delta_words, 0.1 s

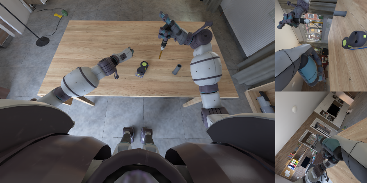R 102 343 437, -85 -4 -53, -53 0 85, 0, tips 85 116 98, 32 46 78, 7 44 72. L -92 554 540, -12 56 82, -90 30 -33, 0, tips 25 -43 133, 27 -73 135, 9 -54 93. Base. Camera 1501, 0 93 36, 100 0 0

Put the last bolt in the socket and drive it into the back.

R up 1 tipaway 0t498502500i500502497m500504497 L left 8 down 10 away 21 tipnear 10 ccw 2 tipright 4t500500500i500500500m500500500 B500500500
